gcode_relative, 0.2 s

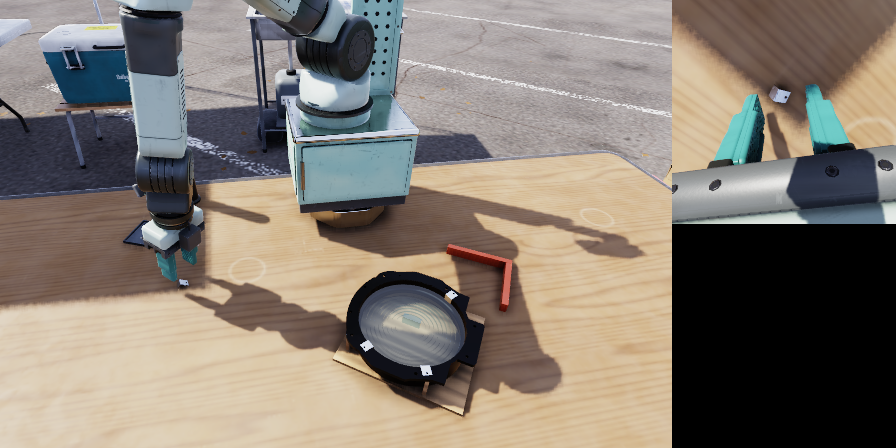R 214 -366 49, -11 -13 -99, -78 62 0, 40. Camera 814 -186 591, -77 16 -62, 18 98 2

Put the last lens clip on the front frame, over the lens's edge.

G91 G1 X1.4 Y2.7 Z-0.4 A-1.1 B0.0 C12.9 S40.5
